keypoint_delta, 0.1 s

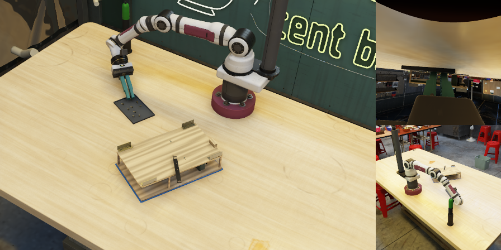R -155 1284 1613, 32 43 -84, 93 0 36, 6. Camera 1301, 4 66 75, 100 -5 0

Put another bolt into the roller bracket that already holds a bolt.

R500499500506500502494500498
